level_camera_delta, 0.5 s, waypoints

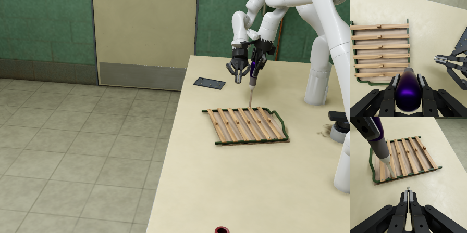R 318 767 1781, -9 70 -71, -99 0 12, 2. L 365 677 1673, -20 98 -2, -11 0 99, 36. Camera 884, 1 48 88, 100 -3 0

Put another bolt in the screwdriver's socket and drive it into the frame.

R500500500500500500498 L501500500500500500464
